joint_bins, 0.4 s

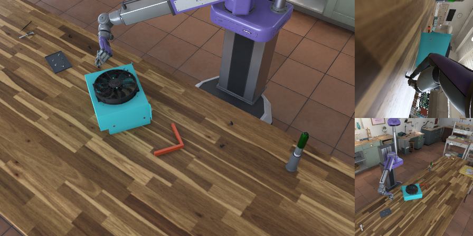R joints 56 71 236 -115 79 7, 604 -478 26, 80 -15 -58, 19 98 1, 0, tips 15 40 122, 17 54 121, 6 35 82, -8 30 72, -17 31 62. Torso joints 650. Base. Camera 1533 699 1344, -51 -37 -77, -59 81 0

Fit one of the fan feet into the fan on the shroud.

128 132 124 127 130 132 0 128 128 128 128 128 128 128 128 125 128 128 126 127 128 127 128 128 128 128
